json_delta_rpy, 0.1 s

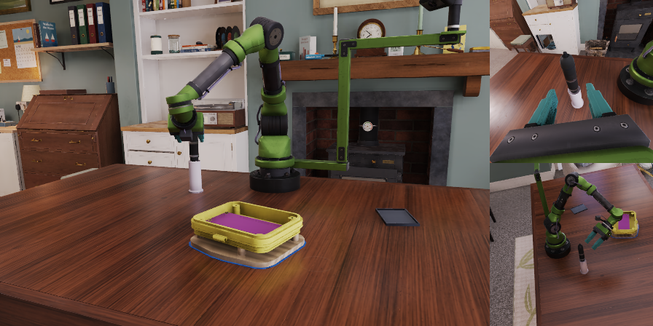R 198 -199 189, -79 -35 -50, -41 91 0, 56. Camera 1210 401 343, -90 -38 -20, -38 92 -2

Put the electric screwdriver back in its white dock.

{"done": true}
